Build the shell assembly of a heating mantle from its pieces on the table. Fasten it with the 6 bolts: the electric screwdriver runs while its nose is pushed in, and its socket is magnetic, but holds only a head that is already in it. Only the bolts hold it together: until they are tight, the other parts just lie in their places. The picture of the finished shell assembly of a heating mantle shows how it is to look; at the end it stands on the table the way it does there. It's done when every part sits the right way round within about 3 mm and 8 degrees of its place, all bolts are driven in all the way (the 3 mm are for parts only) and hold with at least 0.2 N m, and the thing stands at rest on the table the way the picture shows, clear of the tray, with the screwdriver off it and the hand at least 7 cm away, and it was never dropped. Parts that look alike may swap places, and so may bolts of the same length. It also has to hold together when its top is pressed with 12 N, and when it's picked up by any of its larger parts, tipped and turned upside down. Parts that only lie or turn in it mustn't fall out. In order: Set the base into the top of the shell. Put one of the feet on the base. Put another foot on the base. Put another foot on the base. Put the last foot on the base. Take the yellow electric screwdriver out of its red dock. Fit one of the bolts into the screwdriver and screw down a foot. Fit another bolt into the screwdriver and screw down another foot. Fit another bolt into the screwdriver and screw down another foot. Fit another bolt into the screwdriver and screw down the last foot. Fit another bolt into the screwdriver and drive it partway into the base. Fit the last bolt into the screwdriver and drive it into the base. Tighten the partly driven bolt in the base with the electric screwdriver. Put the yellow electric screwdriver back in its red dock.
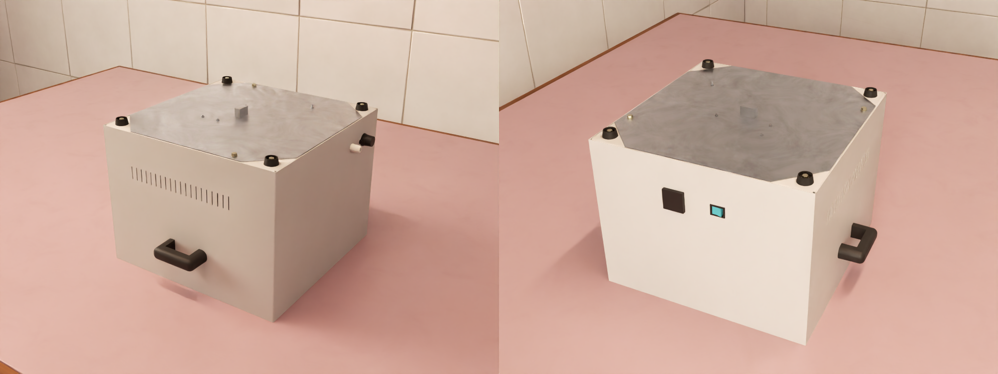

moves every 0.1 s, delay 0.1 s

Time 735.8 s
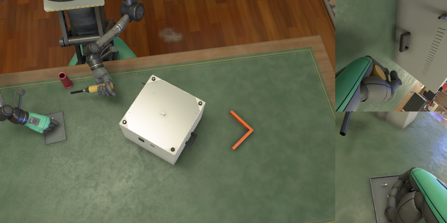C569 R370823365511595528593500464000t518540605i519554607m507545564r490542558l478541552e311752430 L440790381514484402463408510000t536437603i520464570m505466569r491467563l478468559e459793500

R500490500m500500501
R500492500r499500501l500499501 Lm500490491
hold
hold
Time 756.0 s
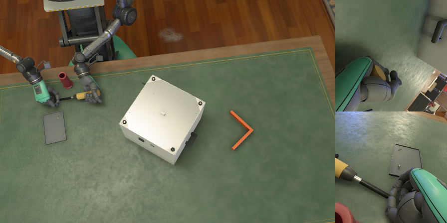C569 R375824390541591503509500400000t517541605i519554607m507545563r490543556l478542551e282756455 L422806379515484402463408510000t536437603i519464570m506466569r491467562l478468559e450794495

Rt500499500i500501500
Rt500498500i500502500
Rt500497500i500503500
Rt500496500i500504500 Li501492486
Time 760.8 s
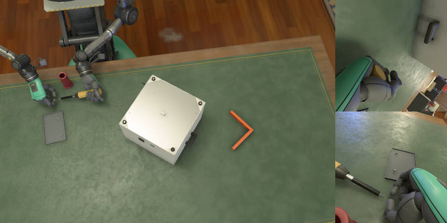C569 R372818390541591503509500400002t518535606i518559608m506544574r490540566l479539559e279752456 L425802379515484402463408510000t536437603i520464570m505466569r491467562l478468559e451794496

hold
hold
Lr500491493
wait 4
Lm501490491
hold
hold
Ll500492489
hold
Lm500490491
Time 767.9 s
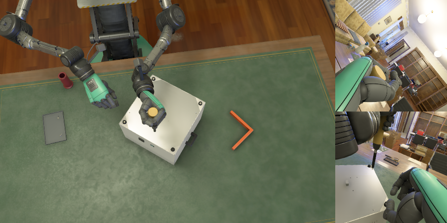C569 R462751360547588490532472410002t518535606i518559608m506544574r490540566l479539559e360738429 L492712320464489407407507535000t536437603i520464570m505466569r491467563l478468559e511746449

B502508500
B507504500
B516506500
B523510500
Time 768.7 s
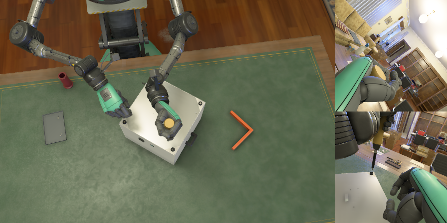C569 R472752348547588490532472410002t518535606i518559608m506544574r490540566l479539559e370738417 L503713308464489407407507535000t536437603i520464570m505466569r491467563l478468559e521746436

B510504500
R498497503
hold
hold
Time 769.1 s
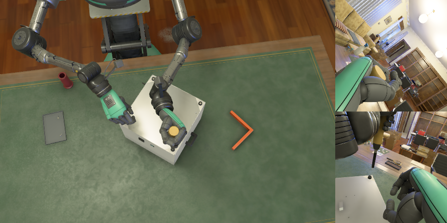C569 R474751345547587490532472410002t518535606i518559608m506544574r490540566l479539559e371738414 L504712305464489407407508535000t536437603i520464570m506466569r491467563l478468559e523746434

Lm500490491
hold
hold
Lm499489491
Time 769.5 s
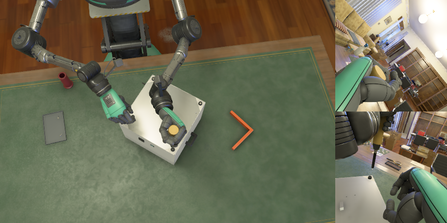C569 R474751345547587490532472410002t518535606i518559608m506544574r490540566l479539559e371738414 L504712305464489407407508535000t536437603i520464570m506466569r491467563l478468559e523746434

hold
hold
L500499500
hold
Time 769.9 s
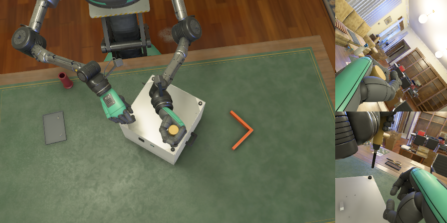C569 R474751345548587490532472410002t518535606i518559608m506544574r490540566l479539559e371738414 L504712306464489407407508535000t536437603i520464570m505466569r491467563l478468559e523746434

hold
hold
L500500502
L500504502
R500500502 L501509501
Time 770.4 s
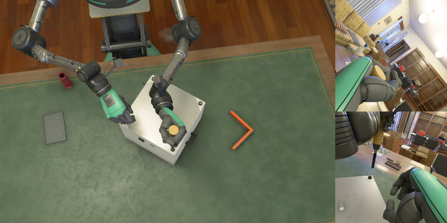C569 R474751345548587490532472410002t518535606i518559608m506544574r490540566l479539559e371738414 L504713306464489407407508535000t536437603i520464570m505466569r491467563l478468559e523746434

L502515500
R500501502 L502516500m500490491
L501512500
R500500502 L500505501
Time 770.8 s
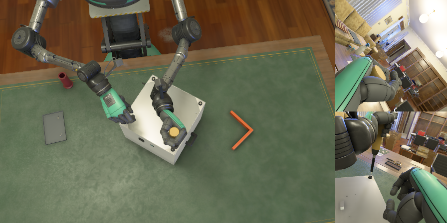C569 R474752346547587490532472410002t518535606i518559608m506544574r490540566l479539559e371739414 L505719306464489407407508535000t536437603i520464570m505466569r491467563l478468559e523749435

L500502501
hold
Li501492486
hold
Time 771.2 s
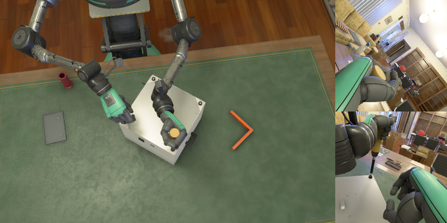C569 R474752346547587490532472410002t518535606i518559608m506544574r490540566l479539559e371739415 L505720306464489407407508535000t536437603i520464570m505466569r491467563l478468559e523750436

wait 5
Lm501490491
hold
hold
hold
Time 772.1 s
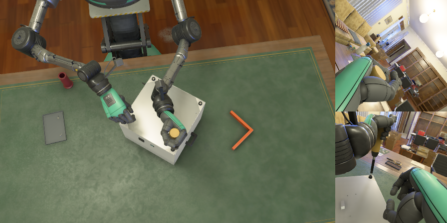C569 R474752346548587490532472410002t518535606i518559608m506544574r490540566l479539559e371739415 L505720306464489407407508535000t536437603i520464570m506466569r491467563l478468559e523750436

hold
hold
Lm500489491
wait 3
Lm499490491
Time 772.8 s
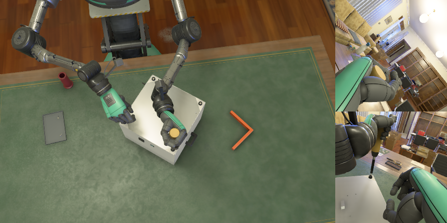C569 R474752346548587490532472410002t518535606i518559608m506544574r490540566l479539559e371739415 L505720306464489407407508535000t536437603i520464570m505466569r491467563l478468559e523750436

Li501492487
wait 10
L501500500
L501501499m500489491
L501502500
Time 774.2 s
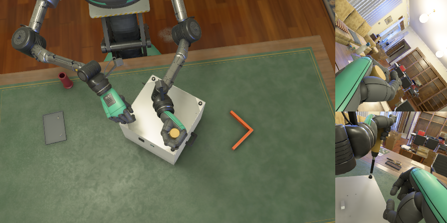C569 R474752346548587490532472410002t518535606i518559608m506544574r490540566l479539559e371739415 L505720305464489407407508535000t536437603i520464570m505466569r491467563l478468559e523750436

L500503501
L500503501
L500502500
L499501500
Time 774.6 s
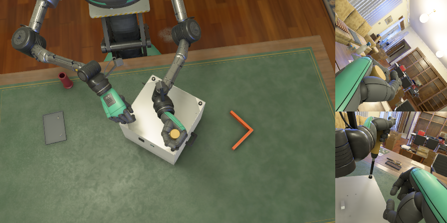C569 R474752346548587490532472410002t518535606i518559608m506544574r490540566l479539559e371739415 L505722305464489407407508535000t536437603i520464570m505466569r491467563l478468559e522750436

L499502501
hold
L501501501m501490491
hold
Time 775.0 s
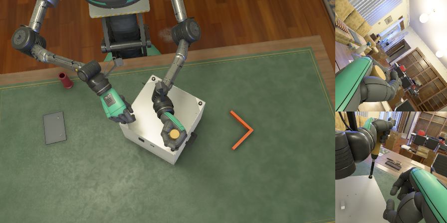C569 R474751346548587490532472410002t518535606i518559608m506544574r490540566l479539559e371739415 L505722305464489407407508535000t536437603i520464570m506466569r491467563l478468559e522751436

L500499500
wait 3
Lm500489491
L500499501
hold
Lm499490491
